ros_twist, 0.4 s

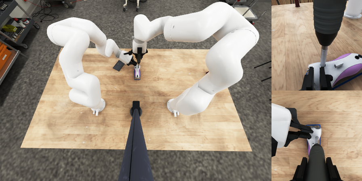R 425 -19 196, -1 0 -100, 1 -100 0, 32. L 454 22 67, -31 -85 -42, -94 34 0, 10. Camera -104 1 782, 36 0 -93, 1 -100 0

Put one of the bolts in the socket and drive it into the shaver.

right_twist: {linear: {x: -0.007, y: -0.003, z: -0.002}, angular: {x: 0.00, y: 0.00, z: 0.00}}
right_gripper: {position: 0.020}
left_twist: {linear: {x: 0.000, y: 0.000, z: 0.000}, angular: {x: 0.00, y: 0.00, z: 0.00}}
left_gripper: {position: 0.010}
